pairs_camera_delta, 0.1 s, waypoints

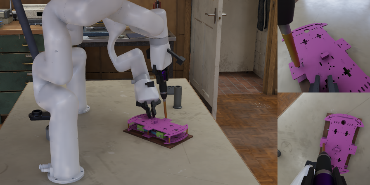R 97 -65 1722, 11 90 42, -51 41 -75, 31. L 54 83 1828, 23 83 -51, -96 9 -27, 12. Camera 709, 0 -95 -30

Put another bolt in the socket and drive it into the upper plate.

R: position x=-1 y=+1 z=+0 rotation rx=-0.4 ry=-1.0 rz=+0.0 grip=-12 | L: position x=+0 y=+2 z=+2 rotation rx=+0.3 ry=-0.1 rz=+0.1
